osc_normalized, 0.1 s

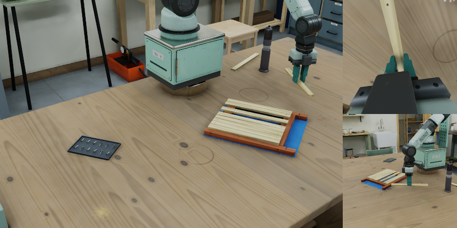R 337 323 77, 0 0 -100, -46 -89 0, 20. Camera 1258 -960 778, -71 50 -50, 58 82 0

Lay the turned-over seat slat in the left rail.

[0.013, -0.127, 0.016, 0.003, -0.004, 0.114, 0.99]
